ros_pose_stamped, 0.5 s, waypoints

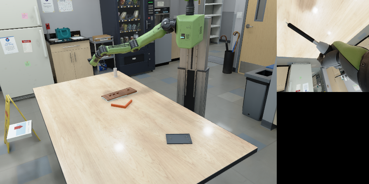R 379 -779 296, -41 -90 -12, 52 -13 -84, 0, tips 35 64 102, 20 38 68, 5 37 67, -10 35 61. Base. Camera 1714 594 778, -77 -51 -40, -54 84 -4
pose: {position: {x: 0.3795, y: -0.7788, z: 0.2957}, orientation: {x: 0.353, y: 0.659, z: -0.662, w: 0.042}}
gripper: {position: 0.0000}
thumb: {thumb_x: 0.0348, thumb_y: 0.0644, thumb_z: 0.1021}
index: {index_x: 0.0201, index_y: 0.0380, index_z: 0.0676}
middle: {middle_x: 0.0051, middle_y: 0.0371, middle_z: 0.0668}
ring: {ring_x: -0.0096, ring_y: 0.0345, ring_z: 0.0607}
base: {forward: 0.0000, left: 0.0000, turn_left: 0.000}

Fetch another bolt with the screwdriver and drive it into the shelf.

pose: {position: {x: 0.4208, y: -0.7495, z: 0.2997}, orientation: {x: 0.330, y: 0.685, z: -0.645, w: 0.073}}
thumb: {thumb_x: 0.0347, thumb_y: 0.0652, thumb_z: 0.1015}
index: {index_x: 0.0210, index_y: 0.0448, index_z: 0.0584}
middle: {middle_x: 0.0051, middle_y: 0.0471, middle_z: 0.0588}
ring: {ring_x: -0.0096, ring_y: 0.0445, ring_z: 0.0527}
base: {forward: 0.0000, left: 0.0000, turn_left: -0.026}
